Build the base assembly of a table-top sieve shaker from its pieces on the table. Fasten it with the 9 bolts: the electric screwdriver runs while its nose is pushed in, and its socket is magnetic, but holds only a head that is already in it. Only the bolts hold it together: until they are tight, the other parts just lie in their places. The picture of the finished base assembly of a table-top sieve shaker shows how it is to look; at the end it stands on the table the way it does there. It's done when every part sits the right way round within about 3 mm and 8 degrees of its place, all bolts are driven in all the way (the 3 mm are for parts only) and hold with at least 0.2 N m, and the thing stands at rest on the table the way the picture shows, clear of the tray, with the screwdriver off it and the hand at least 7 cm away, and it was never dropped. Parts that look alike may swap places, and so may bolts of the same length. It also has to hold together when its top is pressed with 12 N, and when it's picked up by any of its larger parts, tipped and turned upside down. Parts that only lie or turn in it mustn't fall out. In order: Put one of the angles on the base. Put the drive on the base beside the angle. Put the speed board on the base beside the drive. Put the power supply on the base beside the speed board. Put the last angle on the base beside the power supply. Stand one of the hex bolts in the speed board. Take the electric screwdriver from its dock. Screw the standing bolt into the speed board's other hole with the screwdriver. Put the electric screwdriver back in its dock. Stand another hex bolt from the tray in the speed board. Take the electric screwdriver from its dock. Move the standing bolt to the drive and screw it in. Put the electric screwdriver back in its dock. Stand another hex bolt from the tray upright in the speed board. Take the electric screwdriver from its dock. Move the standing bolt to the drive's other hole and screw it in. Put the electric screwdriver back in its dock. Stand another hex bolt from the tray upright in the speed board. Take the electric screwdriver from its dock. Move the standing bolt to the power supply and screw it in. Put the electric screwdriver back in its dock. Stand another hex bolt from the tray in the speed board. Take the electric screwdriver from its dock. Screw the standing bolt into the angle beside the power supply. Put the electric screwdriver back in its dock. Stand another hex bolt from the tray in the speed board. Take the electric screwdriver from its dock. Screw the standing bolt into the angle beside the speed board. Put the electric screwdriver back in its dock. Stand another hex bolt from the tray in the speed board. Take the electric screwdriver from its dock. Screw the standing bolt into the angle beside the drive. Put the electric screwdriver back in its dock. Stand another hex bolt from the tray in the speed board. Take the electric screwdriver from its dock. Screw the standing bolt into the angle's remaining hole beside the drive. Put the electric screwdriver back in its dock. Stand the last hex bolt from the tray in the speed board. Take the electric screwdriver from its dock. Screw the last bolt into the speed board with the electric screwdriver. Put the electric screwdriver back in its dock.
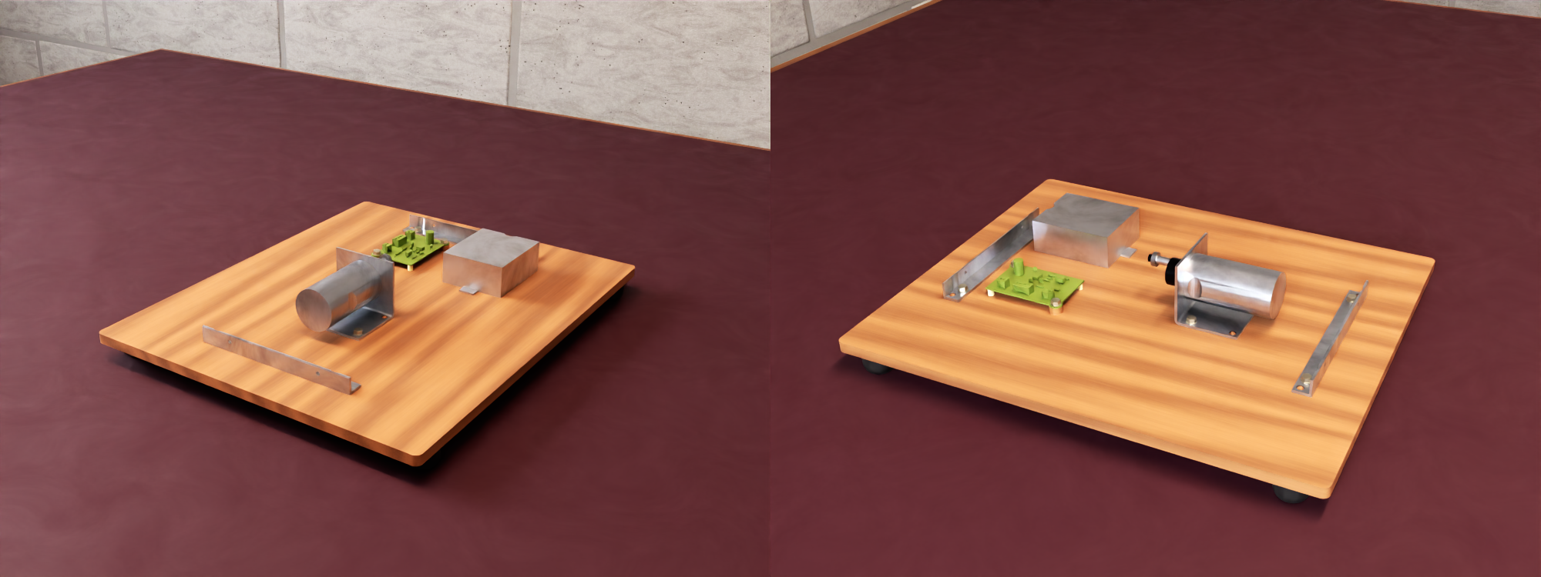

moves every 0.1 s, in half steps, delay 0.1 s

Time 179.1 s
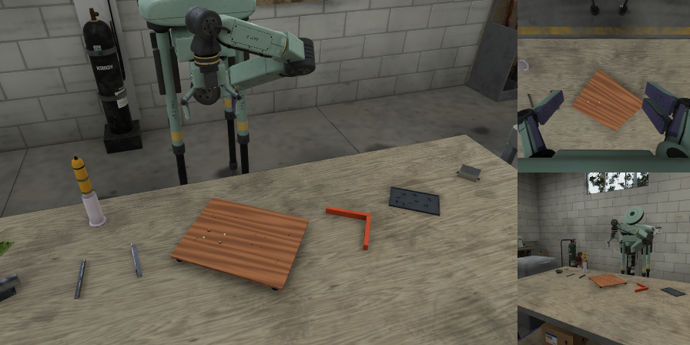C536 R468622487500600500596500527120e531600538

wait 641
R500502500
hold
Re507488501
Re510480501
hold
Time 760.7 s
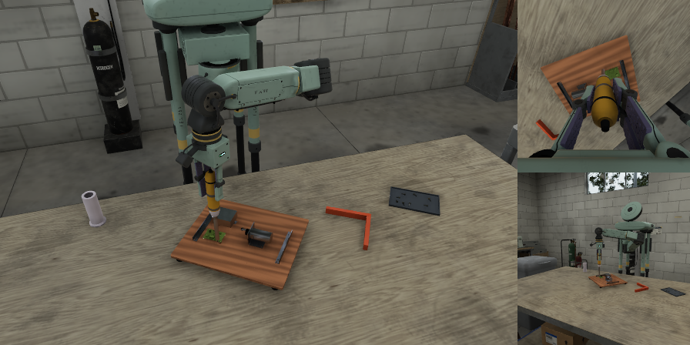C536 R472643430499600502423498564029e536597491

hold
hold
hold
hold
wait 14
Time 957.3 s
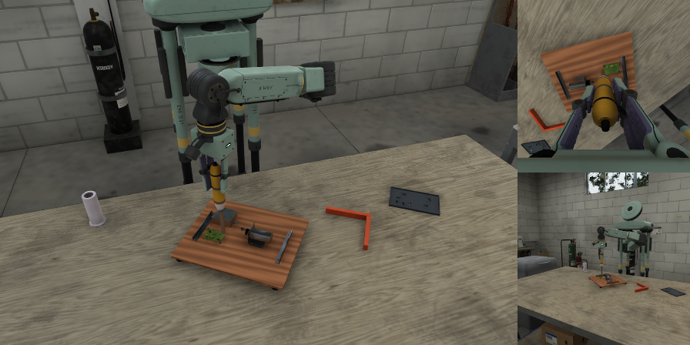C536 R474642435500600500416500554029e540600494

hold
hold
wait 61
R496500498501500502500
R493502492502500503500
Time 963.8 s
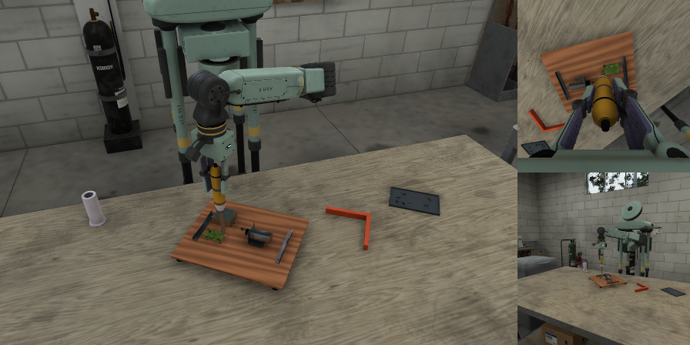C536 R474642434499600500416499554029e540601493

R493504488502500503500
R493506488
R494506490
R495504496
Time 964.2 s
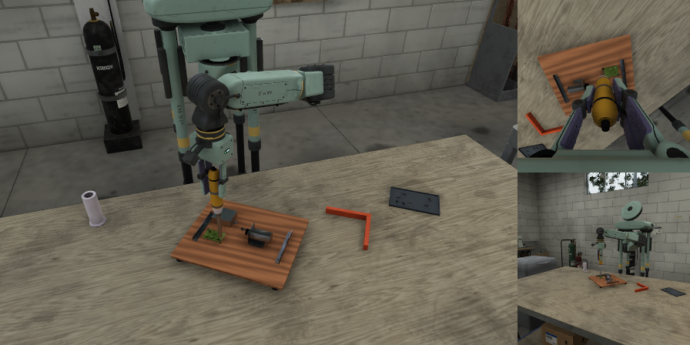C536 R472644432498600501416498554029e538602491

R498504501
hold
R500500500
hold
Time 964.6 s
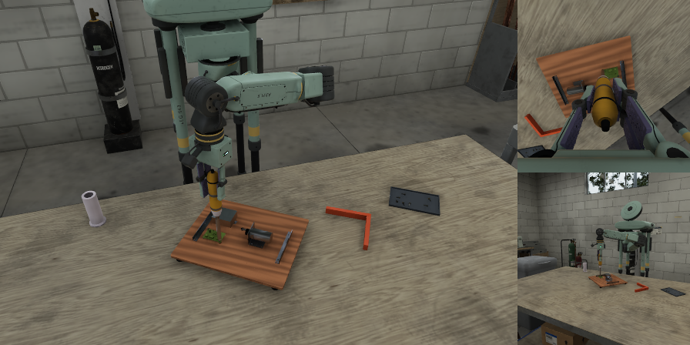C536 R472645432498600501416498554029e538602491

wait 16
R502500499501500502500
hold
hold
hold
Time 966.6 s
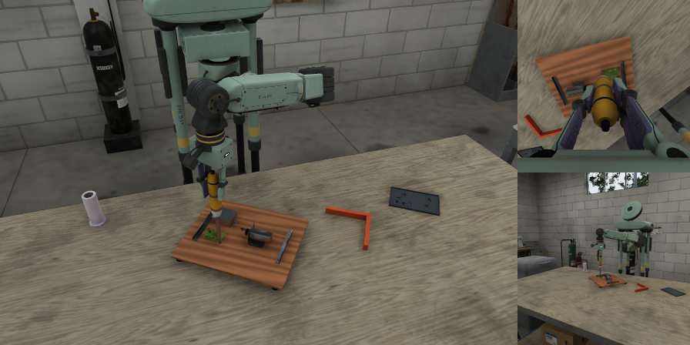C536 R472645432497600502416497554029e539603491

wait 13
R500500500
R500502500
R500504500
hold
R500502500
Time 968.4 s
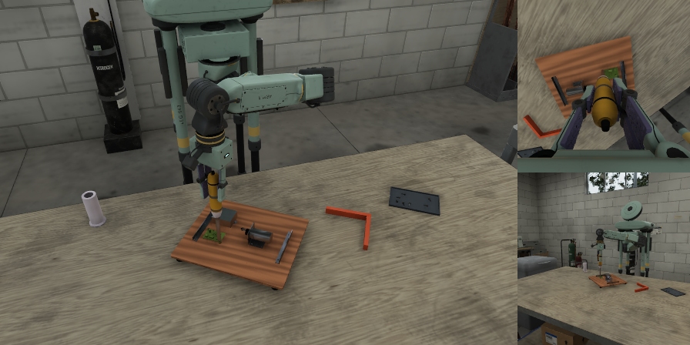C536 R472646432497600502416497554029e539603491

hold
hold
R499498498
hold
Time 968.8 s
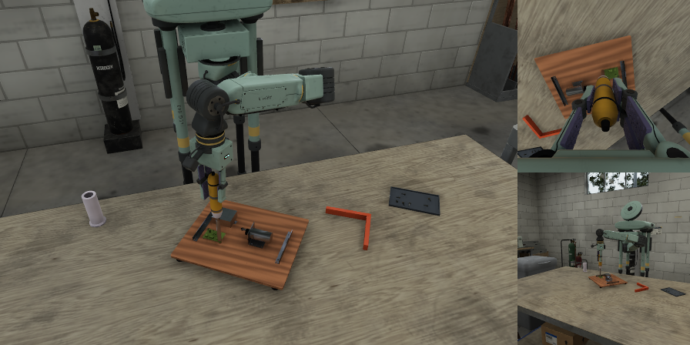C536 R472646432498600502416497554029e539603491

hold
hold
hold
hold
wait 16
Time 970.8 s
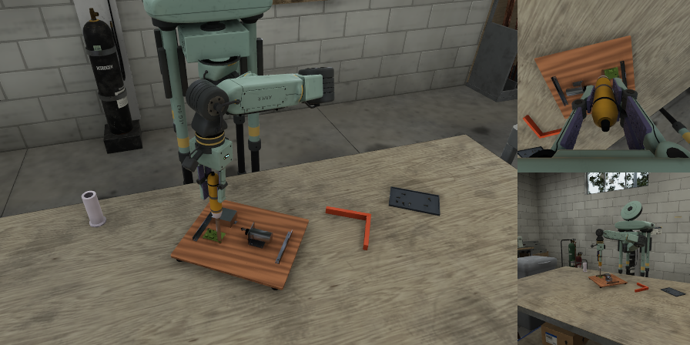C536 R472646432498600502416497554029e538603491

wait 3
R500496500
R501492502
R501486502
R502478499
